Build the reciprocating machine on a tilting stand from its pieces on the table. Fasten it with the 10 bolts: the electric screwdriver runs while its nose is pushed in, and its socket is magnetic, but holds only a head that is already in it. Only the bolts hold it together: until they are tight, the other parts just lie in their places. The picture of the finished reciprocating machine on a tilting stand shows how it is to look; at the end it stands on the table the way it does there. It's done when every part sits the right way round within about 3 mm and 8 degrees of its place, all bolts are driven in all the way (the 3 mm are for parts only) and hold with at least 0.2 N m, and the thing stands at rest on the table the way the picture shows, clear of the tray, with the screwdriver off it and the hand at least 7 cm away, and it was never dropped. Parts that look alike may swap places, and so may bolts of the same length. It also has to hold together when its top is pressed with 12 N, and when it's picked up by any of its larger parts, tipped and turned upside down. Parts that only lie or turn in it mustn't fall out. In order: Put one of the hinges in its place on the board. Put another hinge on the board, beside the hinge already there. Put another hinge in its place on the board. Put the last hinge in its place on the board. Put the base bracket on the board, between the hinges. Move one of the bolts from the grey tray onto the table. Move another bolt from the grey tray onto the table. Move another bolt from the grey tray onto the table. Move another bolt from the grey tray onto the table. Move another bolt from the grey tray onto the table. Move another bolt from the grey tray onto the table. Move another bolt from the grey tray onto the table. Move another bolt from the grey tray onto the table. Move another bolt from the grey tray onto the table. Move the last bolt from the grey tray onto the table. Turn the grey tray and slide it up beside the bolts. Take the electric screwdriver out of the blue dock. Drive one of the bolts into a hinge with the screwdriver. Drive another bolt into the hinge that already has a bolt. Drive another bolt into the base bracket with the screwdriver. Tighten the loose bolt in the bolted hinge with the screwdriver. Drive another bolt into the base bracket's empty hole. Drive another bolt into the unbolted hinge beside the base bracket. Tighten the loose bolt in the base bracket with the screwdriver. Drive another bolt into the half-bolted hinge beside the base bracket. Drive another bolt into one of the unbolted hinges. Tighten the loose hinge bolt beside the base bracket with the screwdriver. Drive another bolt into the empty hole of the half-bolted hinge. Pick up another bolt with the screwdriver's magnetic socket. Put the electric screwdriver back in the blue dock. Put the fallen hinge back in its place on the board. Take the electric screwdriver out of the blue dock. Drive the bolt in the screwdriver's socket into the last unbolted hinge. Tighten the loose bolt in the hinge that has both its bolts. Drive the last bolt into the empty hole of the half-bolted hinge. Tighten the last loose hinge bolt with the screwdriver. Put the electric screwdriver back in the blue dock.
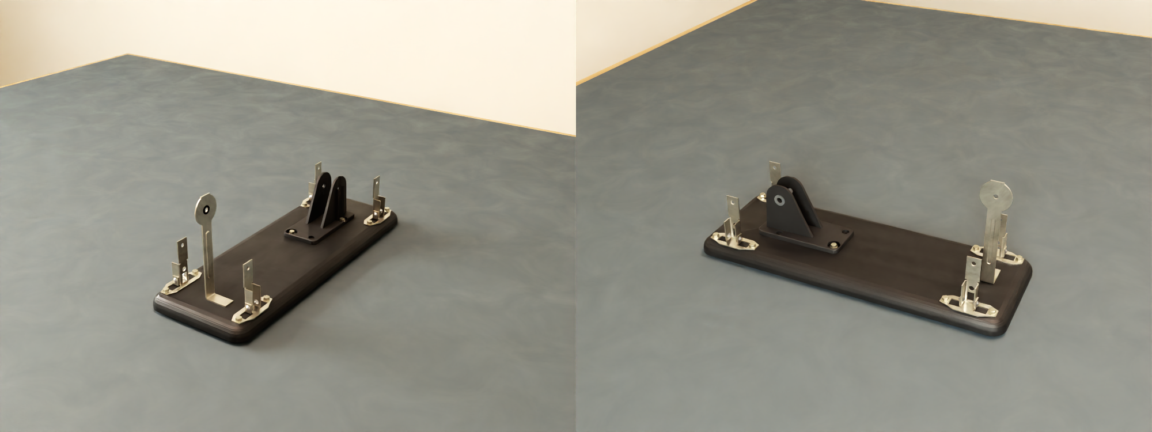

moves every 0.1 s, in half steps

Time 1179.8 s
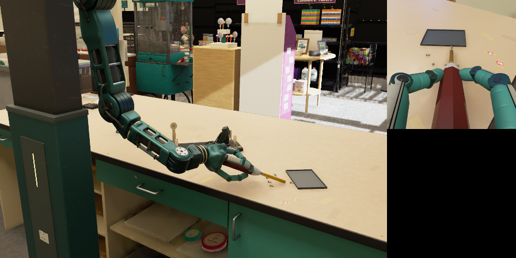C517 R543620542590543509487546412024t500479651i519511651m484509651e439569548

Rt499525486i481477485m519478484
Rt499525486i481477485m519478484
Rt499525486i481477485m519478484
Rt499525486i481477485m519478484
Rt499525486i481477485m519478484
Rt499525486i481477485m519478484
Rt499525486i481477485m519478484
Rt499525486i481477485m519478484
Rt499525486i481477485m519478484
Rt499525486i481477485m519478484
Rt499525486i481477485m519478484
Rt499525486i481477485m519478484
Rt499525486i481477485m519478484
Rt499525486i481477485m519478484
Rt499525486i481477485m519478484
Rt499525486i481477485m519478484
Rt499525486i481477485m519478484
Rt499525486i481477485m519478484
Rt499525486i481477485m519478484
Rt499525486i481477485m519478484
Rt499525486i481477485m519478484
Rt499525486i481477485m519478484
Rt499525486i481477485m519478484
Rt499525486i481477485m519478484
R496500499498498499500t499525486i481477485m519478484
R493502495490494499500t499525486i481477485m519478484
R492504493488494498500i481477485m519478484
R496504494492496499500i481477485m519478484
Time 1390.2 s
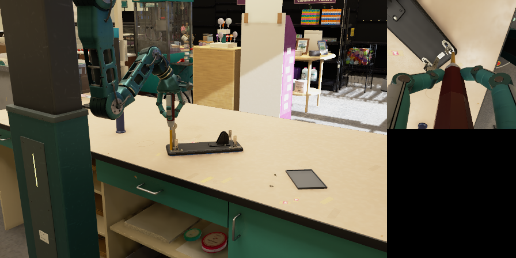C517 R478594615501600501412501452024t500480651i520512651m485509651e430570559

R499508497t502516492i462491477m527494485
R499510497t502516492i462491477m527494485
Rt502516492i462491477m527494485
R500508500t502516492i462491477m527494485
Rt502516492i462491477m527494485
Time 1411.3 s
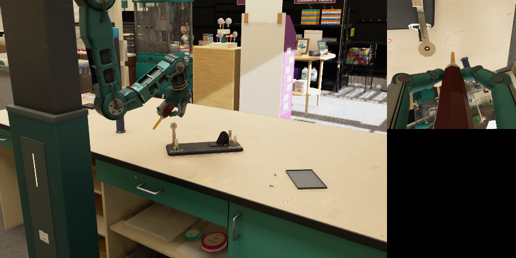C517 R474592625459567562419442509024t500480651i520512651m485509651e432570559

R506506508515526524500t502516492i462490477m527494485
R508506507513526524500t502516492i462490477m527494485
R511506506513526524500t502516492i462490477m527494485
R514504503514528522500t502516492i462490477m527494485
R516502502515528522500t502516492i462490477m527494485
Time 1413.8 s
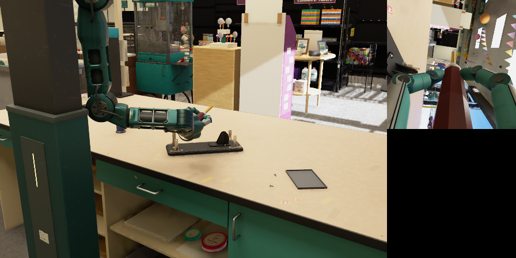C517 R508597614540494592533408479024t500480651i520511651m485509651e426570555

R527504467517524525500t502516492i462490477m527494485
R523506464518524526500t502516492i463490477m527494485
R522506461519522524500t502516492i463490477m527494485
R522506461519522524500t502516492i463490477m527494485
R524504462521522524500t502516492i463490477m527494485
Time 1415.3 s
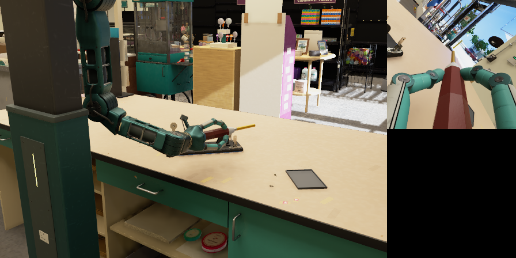C517 R526603581589499546544471415024t500480651i520511651m485509651e425570556

R505510457526520522500t502516492i463490477m527494485
R506508458526520522500t502516492i463490477m527494485
R505508457527520520500t502516492i463490477m527494485
R505508455527520520500t502516492i463490477m527494485
R505508457525520519500t502516492i463490477m527494485
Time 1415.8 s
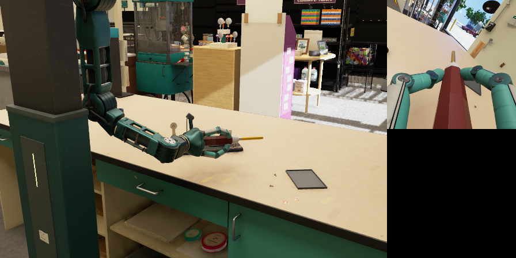C517 R528606569595509530530501405024t500480651i520511651m485509651e424570556

R505508457525520519500t502516492i463490477m527494485
R500508458527518518500t502516492i463490477m527494485
R495510460530518517500t502516492i463490477m527494485
R492512463531518515500t502516492i463490477m527494485
R487512464531518515500t502516492i463490477m527494485
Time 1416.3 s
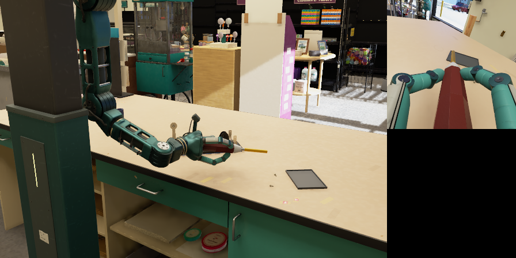C517 R528609559597518518513527405024t500480651i520511651m485509651e423570557

R485512465531518513500t502516492i463490477m527494485
R485512465531518513500t502516492i463490477m527494485
R486512463531518513500t502516492i463490477m527494485
R486510463531516513500t502516492i463490477m527494484
R487510466531516513500t502516492i463490477m527494484
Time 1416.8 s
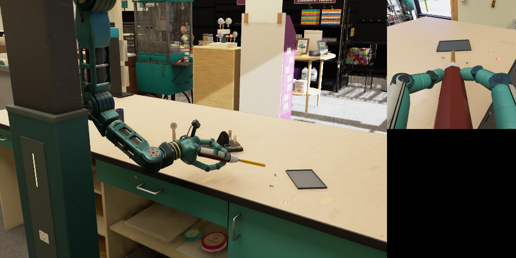C517 R524612549596527510493555417024t500480651i520511651m485509651e422570559

R487512466531518513500t502516492i463490477m527494484
R488512468529518513500t502516492i463490477m527494484
R488510473526514509500t502516492i463490477m527494484
R497514480517510506500t502516492i463490477m527494484
R506522489509506503500t502516492i463490477m527494484
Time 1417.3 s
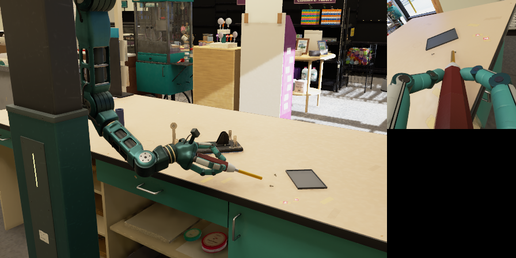C517 R521617540593536505475573437024t500480651i520511651m485509651e422570559

R508520496t502516492i463490477m527494484
R504510499t502516492i463490477m527494484
Rt502516492i463490477m528494484
Rt502516492i463490477m528494484
Rt502516492i463490477m528494484
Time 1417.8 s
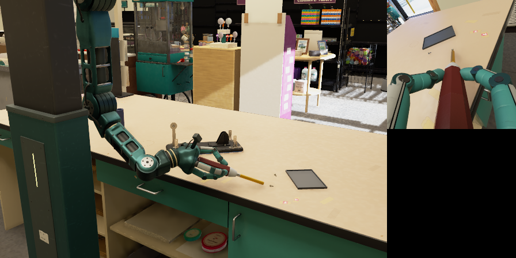C517 R522619539593536504474574438024t500480651i520511651m485509651e424570558

Rt502516492i463490477m528494484
Rt502516492i463490477m528494484
Rt502516492i463490477m528494484
Rt502516492i463490477m528494484
Rt502516492i463490477m528494484
Rt502516492i463490477m528494484
Rt502516492i463490477m528494484
Rt502516492i463490477m528494484
Rt502516492i463490477m528494484
Rt502516492i463490477m528494484
Rt502516492i463490477m528494484
Rt502516492i463490477m528494484
Rt502516492i463490477m528494484
Rt502516492i463490477m528494484
Rt502516492i463490477m528494484
Rt502516492i463490477m528494484
Rt502516492i463490477m528494484
Rt502516492i463490477m528494484
Rt502516492i463490477m528494484
Rt502516492i463490477m528494484
Rt502516492i463490477m528494484
Rt502516492i463490477m528494484
Rt502516492i463490477m528494484
Rt502516492i463490477m528494484
Rt502516492i463490477m528494484
Rt502516492i463490477m528494484
Rt502516492i463490477m528494484
Rt502516492i463490477m528494484
Rt502516492i463490477m528494484
Rt502516492i463490477m528494484
Rt502516492i463490477m528494484
Rt502516492i463490477m528494484
R508500501499500502500t502516492i463490477m528494484
R523502500501498504500t502516492i463490477m528494484
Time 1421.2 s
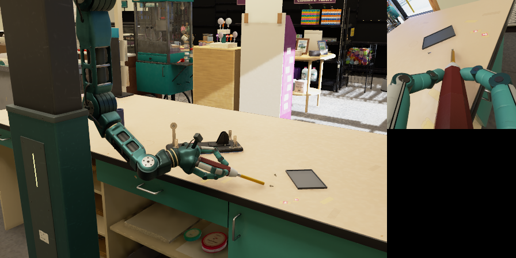C517 R524620539593537504473574438024t500480651i520511651m485509651e424570557

R532502499t502516492i463490477m528494484
R530500500t502516492i463490477m528494484
R525500502t502516492i463490477m528494484
R521498501t502516492i463490477m528494484
R519498500t502516492i463490477m528494484
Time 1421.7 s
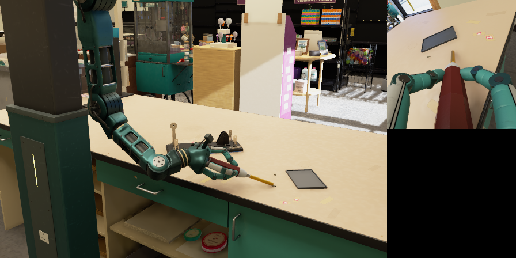C517 R531620539592538505473574438024t500480651i520511651m485509651e429570554

R522498499t502516492i463490477m528494484
R521498501t502516492i463490477m528494484
R521498501t502516492i463490477m528494484
R522498499t502516492i463490477m528494484
R523500502t502516492i463491477m528494484
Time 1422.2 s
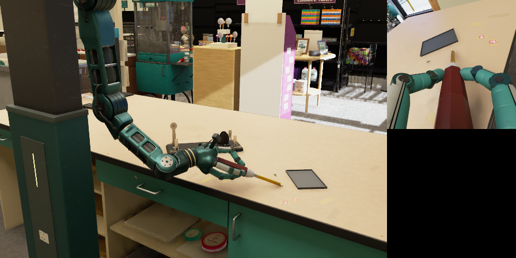C517 R537620539592538505473574438024t500480651i520511651m485509651e434570551

R523498502t502516493i463491478m528494484
R521498501t502516493i463491478m528494484
R522498499t502516492i463491478m528494484
R520500498t502516492i463491478m528494484
R519498500t502516492i463491478m528494484
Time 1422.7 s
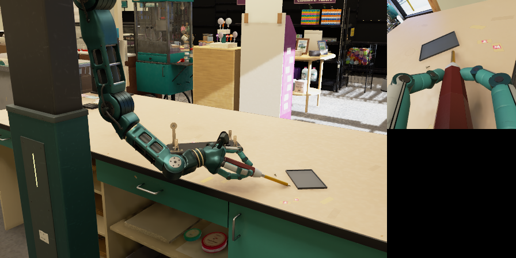C517 R543620540592538505473574438024t500480651i520511651m485509651e439569549

R521498501t502516492i463491478m528494484
R516498502t502516492i463491478m528494484
R508498501t502516492i463491478m528494484
R496498501t502516492i463491478m528494484
R484498498t502516492i463491478m528494484
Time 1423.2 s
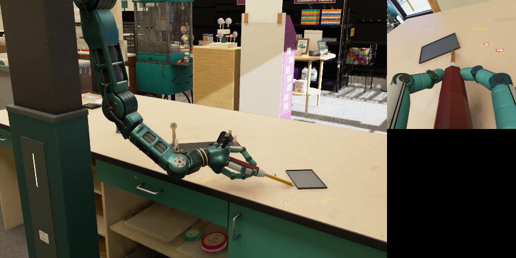C517 R545620540592538505473574438024t500480651i520511651m485509651e442569548

R475500500t502516492i463491478m528494484
R472502501t502516492i463491478m528494484
R477504500t502516492i463491478m528494484
R490504499t502516492i463491478m528494484
R501502498t502516492i463491478m528494484
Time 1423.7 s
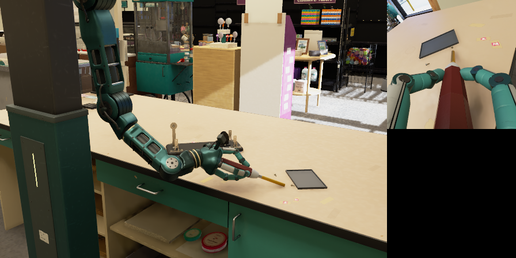C517 R540621540592538505473574438024t500480651i520511651m485509651e438569549

R506500500t502516492i463491478m528494484
R506500500t502516492i463491478m528494484
R506498500t502516492i463491478m528494484
Rt502516492i463491478m528494484
R500498500499500502500t502516492i463491478m528494484
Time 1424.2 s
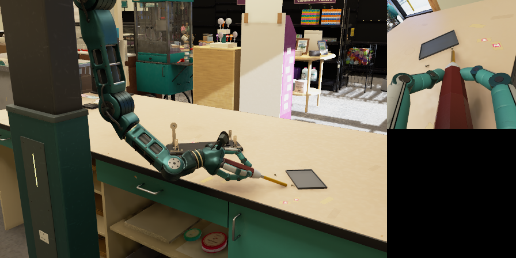C517 R542621540592538505473574438023t500480651i520511651m485509651e439569549

R500500500t502516492i463491478m528494484
Rt502516492i463491478m528494484
Rt502516492i463491478m528494484
Rt502516492i463491478m528494484
Rt502516492i463491478m528494484
Rt502516492i463491478m528494484
Rt502516492i463491478m528494484
Rt502516492i463491478m528494484
Rt502516492i463491478m528494484
Rt502516492i463491478m528494484
Rt502516492i463491478m528494484
Rt502516492i463491478m528494484
Rt502516492i463491478m528494484
Rt502516492i463491478m528494484
Rt502516492i463491478m528494484
Rt502516492i463491478m528494484
Rt502516492i463491478m528494483
Rt502516492i463491478m528493483
Rt502516492i463491478m528493483
Rt502516492i463491478m528494484
Rt502516492i463491478m528493483
Rt502516492i463491478m528493483
Rt502516492i463491478m528493483
Rt502516492i463491478m528493483
Rt502516492i463491478m528493483
Rt502516492i463491478m528493483
Rt502516492i463491478m528493483
Rt502516492i463491478m528493483
Rt502516492i463491478m528493483
Rt502516492i463491478m528493483
Rt502516492i463491478m528493483
Rt502516492i463491478m528493483
Rt502516492i463491478m528493483
Rt502516492i463491478m528493483
R502498501t502516492i463491478m528493483
R506498500t502516492i463491478m528493483
R511500500t502516492i463491478m528493483
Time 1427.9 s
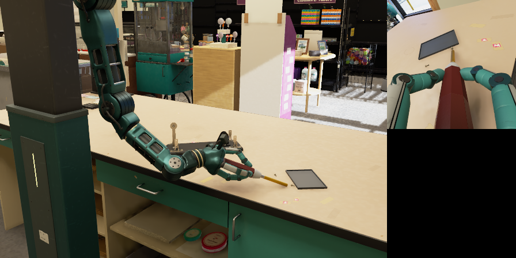C517 R542621540592539505473573438023t500480651i520511651m485509651e440569549

R513500500t502516492i463491478m528493483
R510498501t502516492i463491478m528493483
R508498501t502516492i463491478m528493483
R506498500t502516492i463491478m528493483
R506498500t502516492i463491478m528493483
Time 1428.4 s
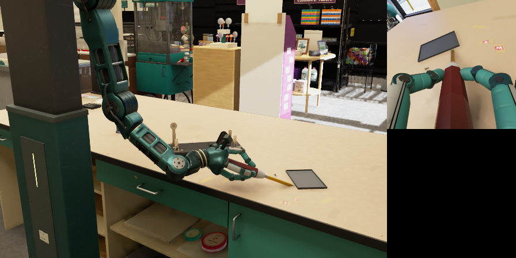C517 R545621540592539505473573438023t500480651i520511651m485509651e442568548

R506500500t502516492i463491478m528493483
R504500499t502516492i463491478m528493483
R504498499t502516492i463491478m528493483
R504498499t502516492i463491478m528493483
R504498501t502516492i463491478m528493483
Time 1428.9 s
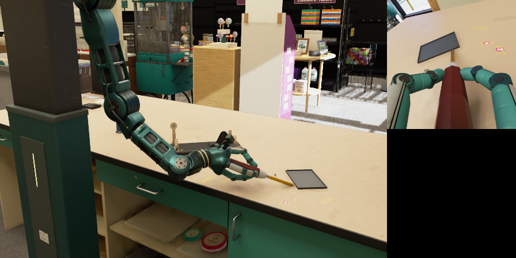C517 R547621540592539505473573438023t500480651i520511651m485509651e444568547

Rt502516492i463491478m528493483
Rt502516492i463491478m528493483
R496498501t502516492i463491478m528493483
R492494499t502516492i463491478m528493483
R485492499t502516492i463491478m528493483
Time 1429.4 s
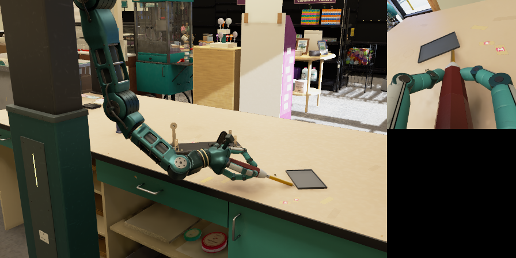C517 R546621540592539505472573438023t500480651i520511651m485509651e443568548

R484492498t502516492i463491478m528493483
R483496500t502516492i463491478m528493483
R487496500t502516492i463491478m528493483
R489498500t502516492i463491478m528493483
Rt502516492i463491478m528493483
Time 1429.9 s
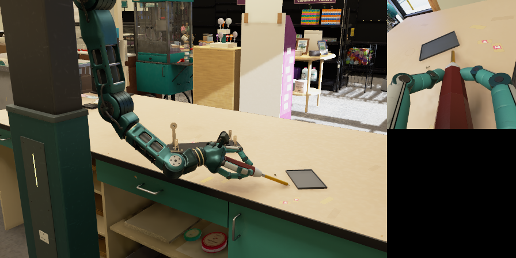C517 R542620540592539505472573438023t500480651i520511651m485509651e438569549

Rt502516492i463491478m528493483
R498498499t502516492i463491478m528493483
Rt502516492i463491478m528493483
Rt502516492i463491478m528493483
Rt502516492i463491478m528493483
Rt502516492i463491478m528493483
Rt502516492i463491478m528493483
Rt502516492i463491478m528493483
Rt502516492i463491478m528493483
Rt502516492i463491478m528493483
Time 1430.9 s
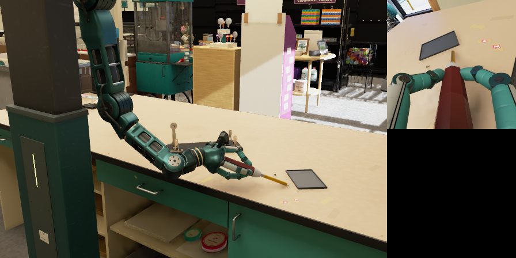C517 R542620540592539505473573438023t500480651i520511651m485509651e438569549

Rt502516492i463491478m528493483
Rt502516492i463492478m528493483
Rt502516492i463492478m528493483
Rt502516492i463492478m528493483
Rt502516492i463492478m528493483
Rt502516492i463492478m528493483
Rt502516492i463492478m528493483
Rt502516492i463492478m528493483
Rt502516492i463492478m528493483
Rt502516492i463492478m528493483
Rt502516492i463492478m528493483
Rt502516492i463492478m528493483
Rt502516492i463492478m528493483
Rt502516492i463492478m528493483
Rt502516492i463492478m528493483
Rt502516492i463492478m528493483
Rt502516492i463492478m528493483
Rt502516492i463492478m528493483
Rt502516492i463492478m529493483
Rt502516492i463492478m529493483
Rt502516492i463492478m528493483
Rt502516492i463492478m528493483
Rt502516492i463492478m529493483
Rt502516492i463492478m529493483
R500492506500498500500t502516492i463492478m529493483
R498478518500492500500t502516492i463492478m529493483
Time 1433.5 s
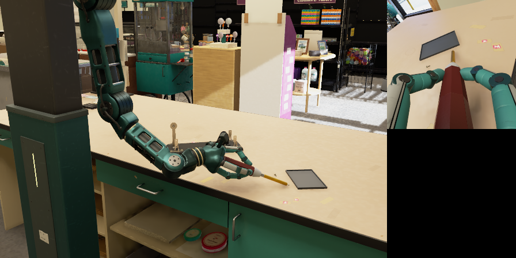C517 R542619540592539505473573438023t500480651i520511651m485509651e438569550

R497464539501484503500t502516492i463492478m529493483
R497454567502474507500t502516492i463492478m529493483
R500450585502466507500t502516492i463492478m529493483
R499452593502464507500t502516492i463492478m529493483
R498452595501462509500t502516492i463492478m529493483
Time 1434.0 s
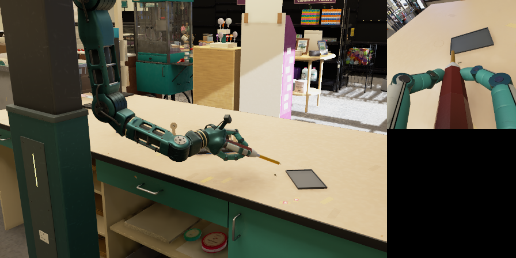C517 R542608559586543528485573433023t500480651i520511651m485509651e433570553

R496450596501462509500t502516492i463492478m529493483
R490450594499462510500t502516492i463492478m529493483
R482450591496462511500t502516492i463492478m529493483
R475450589495464513500t502516492i463492478m529493483
R468452584495466515500t502516492i463492478m529493483
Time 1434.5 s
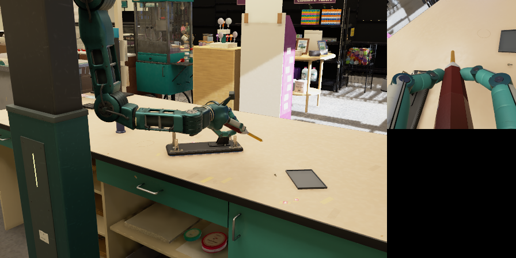C517 R537596585566553553500570429023t500480651i520511651m485509651e434570554

R462452582492466516500t502516492i463492478m529493483
R460454577490466516500t502516492i463492478m528493483
R459454575488466515500t502516492i463492478m528493483
R454454569486468516500t502516492i463492478m528493483
R449454565483470519500t502516492i463492478m528493483
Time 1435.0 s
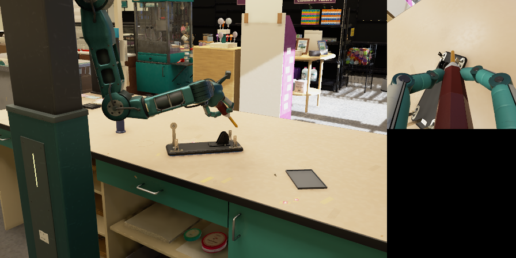C517 R526585606539568562513563424023t500480651i520511651m485509651e440569555

R447454560481472519500t502516492i463492478m528493483
R444456557479474518500t502516492i463492478m528493483
R441456551476476519500t502516492i463492478m528493483
R441456547474480518500t502516492i463492478m528493483
R438458542471484517500t502516492i463492478m528493483
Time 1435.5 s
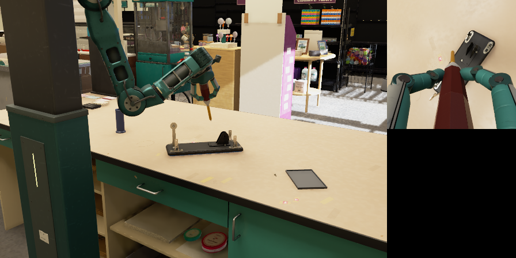C517 R510574620513585552521548415023t500480651i520511651m485509651e450567561

R436464537467488516500t502516492i463492478m528493483
R435470534467490514500t502516492i463492478m528493483
R434482532466496511500t502516492i463492478m528493483
R431504527464504511500t502516492i463492478m528493483
R428522523468512508500t502516492i463492478m528493483
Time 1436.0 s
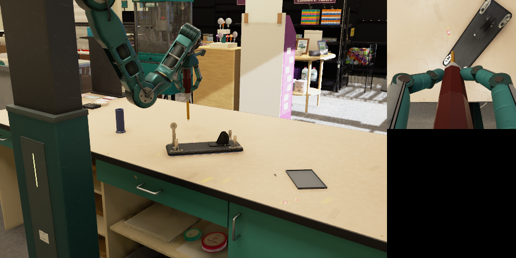C517 R491570628499598522522522405023t500480651i520511651m485509651e455563573

R424534522473522505500t502516492i463492478m528493483
R425542520478526503500t502516492i463492479m528493484
R432550518483526500500t502516492i463492479m528493484
R449556514487522500500t502516492i463492479m528493484
R475556506494512500500t502516492i463492478m528493483
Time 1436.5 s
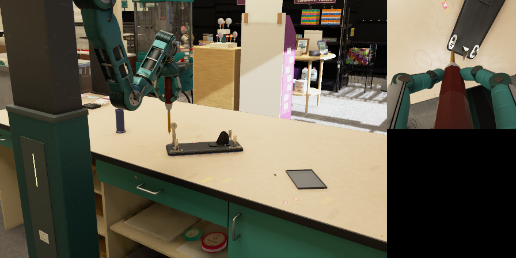C517 R474581632499600503502503400023t500480651i520511651m485509651e442567574

R494546500t502516492i462492478m528493483
R501522498t502516492i462492478m528493483
Rt502516492i463492479m528493484
Rt502516492i463492479m528493484
Rt502516492i463492479m528493484
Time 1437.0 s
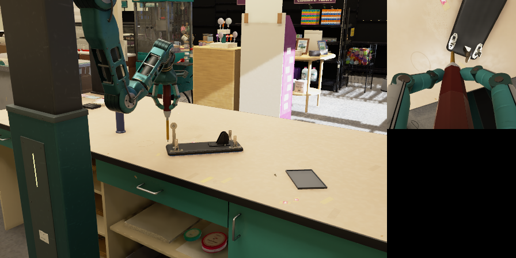C517 R473588633499600501499501400023t500480651i520511651m485508651e439568571

Rt502516492i462491478m528493484
Rt502516492i462491478m528493484
Rt502516492i462492478m528493484
Rt502516492i462492478m528493484
Rt502516492i462492478m528493484
Rt502516492i462491478m528493484
Rt502516492i462491478m528493484
Rt502516492i462491478m528493484
Rt502516492i462492478m528493484
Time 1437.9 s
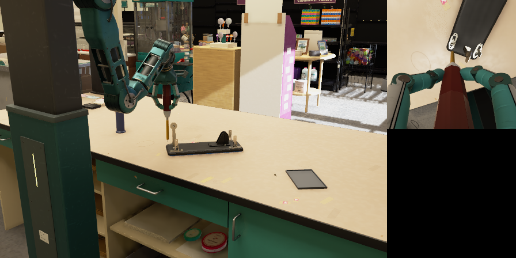C517 R473588633499600501499501400023t500480651i520511651m485508651e439568571

Rt502516492i462491478m528493484
Rt502516492i462491478m528494484
Rt502516492i462491478m528494484
Rt502516492i462491478m528494484
Rt502516492i462491478m528494484
Rt502516492i462491478m528494484
Rt502516492i462491478m528494484
Rt502516492i462491478m528494484
Rt502516492i462491478m528494484
Rt502516492i462491478m528494484
Rt502516492i462491478m528494484
Rt502516492i462491478m528494484
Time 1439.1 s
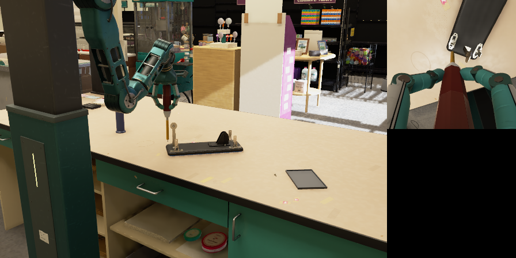C517 R473588633499600501499501400023t500480651i520511651m485509651e439568571

Rt502516492i462491478m528494484
Rt502516492i462491478m528494484
Rt502516492i462491478m528494484
Rt502516492i462491478m528494484
Rt502516492i462491478m528494484
Rt502516492i462491478m528494484
Rt502516492i462491478m528494484
Rt502516492i462491478m528494484
Rt502516492i462491478m528494484
Rt502516492i462491478m528494484
Rt502516492i462491478m528494484
Rt502516492i462491478m528494484
Rt502516492i462491478m528494484
Rt502516492i462491478m528494484
Rt502516492i462491478m528494484
Rt502516492i462491478m528494484
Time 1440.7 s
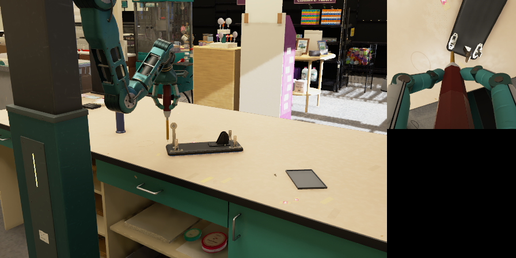C517 R473588633499600501499501400023t500480651i520511651m485509651e439568571

Rt502516492i462491478m528494484
Rt502516492i462491478m528494484
Rt502516492i462491478m528494484
Rt502516492i462491478m528494484
Rt502516492i462491478m528494484
Rt502516492i462491478m528494484
Rt502516492i462491478m528494484
Rt502516492i462491478m528494484
Rt502516492i462491478m528494484
Rt502516492i462491478m528494484
Rt502516492i462491478m528494484
Rt502516492i462491478m528494484
